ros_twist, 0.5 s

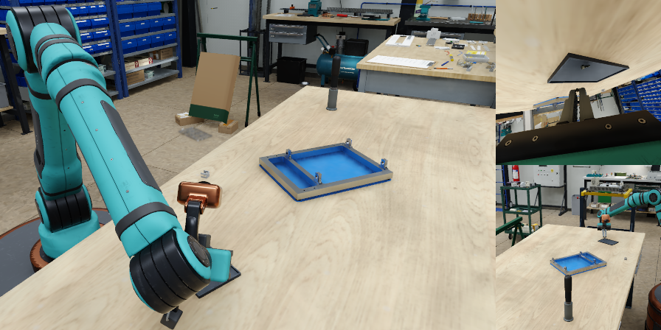R 678 -257 46, -14 80 -58, -99 -17 1, 6. Base. Camera 928 -765 518, -29 85 -44, 94 33 0

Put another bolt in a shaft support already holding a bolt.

twist: {linear: {x: 0.059, y: 0.188, z: 0.059}, angular: {x: -0.56, y: -0.15, z: 0.30}}
gripper: {position: 0.000}
cmd_vel: {linear: {x: 0.000, y: 0.000}, angular: {z: 0.000}}
